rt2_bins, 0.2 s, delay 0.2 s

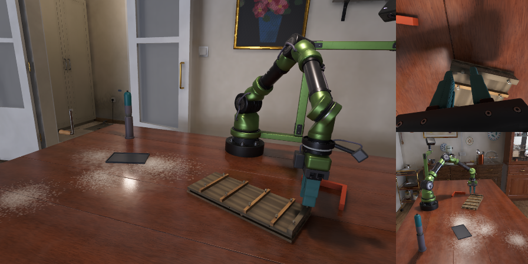R 432 217 57, 0 -1 -100, 100 5 0, 30. Camera 1030 119 371, -91 -30 -27, -32 95 3

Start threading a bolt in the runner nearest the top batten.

0 126 124 128 128 128 200 174
